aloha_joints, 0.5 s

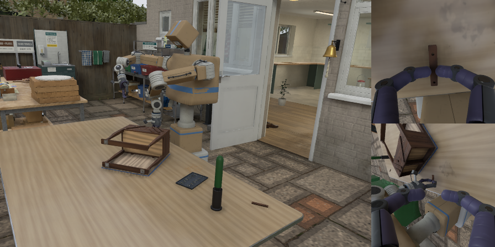R joints 102 57 -106 108 -43 30 -117, 386 -179 281, 0 71 -70, 0 -70 -71, 23, tips 0 -20 130, 0 20 131. L joints 83 -6 -122 100 -60 -13 -71, 256 60 37, 0 0 -100, 7 -100 0, 6, tips 0 12 130, 0 -11 130. Torso joints 546. Base. Camera 880 1717 654, -43 -86 -28, -90 44 4
[1.444, -0.106, -2.134, 1.738, -1.047, -0.228, -1.246, 0.05, 0.000, 0.012, 0.130, 0.000, -0.011, 0.130, 1.783, 0.992, -1.846, 1.886, -0.752, 0.520, -2.045, 0.18, 0.000, -0.020, 0.130, 0.000, 0.020, 0.131, 0.546, 0.000, 0.000, 0.000]

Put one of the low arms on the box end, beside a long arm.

[1.673, 0.012, -1.977, 1.927, -1.161, -0.055, -1.184, 0.00, 0.000, 0.004, 0.126, 0.000, 0.000, 0.123, 1.782, 0.993, -1.845, 1.886, -0.751, 0.520, -2.044, 0.18, 0.000, -0.019, 0.130, 0.000, 0.020, 0.131, 0.546, 0.000, 0.000, 0.000]
